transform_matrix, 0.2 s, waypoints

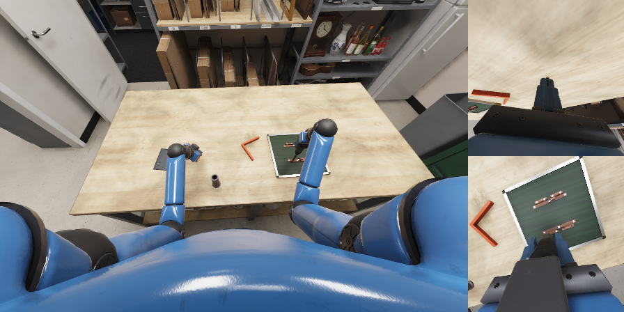R 537 -373 179, 34 -6 -94, -17 -99 0, 37. L 580 167 82, 50 -24 -83, 65 73 18, 2. Base. Camera 97 -3 829, 52 -3 -86, -6 -100 0
right matrix: 0.927 -0.168 0.337 0.537 -0.156 -0.986 -0.060 -0.373 0.342 0.003 -0.940 0.179; gripper: 0.037
left matrix: -0.571 0.654 0.497 0.580 0.635 0.735 -0.237 0.167 -0.520 0.181 -0.835 0.082; gripper: 0.002
base: 0.000 0.000 0.000

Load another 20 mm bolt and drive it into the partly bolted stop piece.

right matrix: 0.927 -0.168 0.336 0.537 -0.157 -0.986 -0.058 -0.373 0.341 0.001 -0.940 0.175; gripper: 0.027
left matrix: -0.657 0.533 0.533 0.572 0.412 0.846 -0.338 0.117 -0.631 -0.002 -0.775 0.092; gripper: 0.000
